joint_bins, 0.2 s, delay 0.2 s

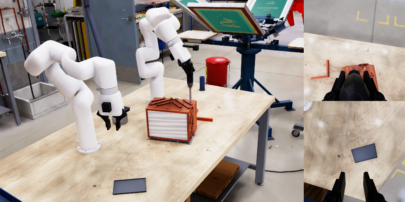R joints 34 -33 -43 128 -22 79 -112, 400 -451 290, 0 0 -100, 92 40 0, 34. L joints 29 -13 11 112 -23 63 -123, 477 68 397, 49 8 -87, 16 -99 0, 34. Camera 1299 -1315 907, -57 73 -39, 80 59 -7

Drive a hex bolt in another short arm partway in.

128 128 128 128 128 128 128 98 128 131 128 120 129 133 125 0
